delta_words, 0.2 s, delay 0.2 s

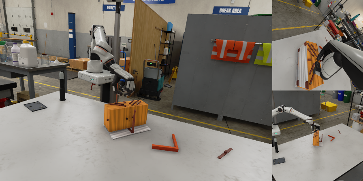R -49 312 862, -1 99 -14, 100 0 -4, 0, tips 25 53 154, 26 81 157, 8 62 105, -14 57 94, -30 55 84. Base. Camera 503, 3 30 95, 100 -10 0

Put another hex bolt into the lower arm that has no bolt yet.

R left 96 down 11 away 10 tipaway 8 cw 3t500500500i500500500m500500500r500500500l500500500 B500500500
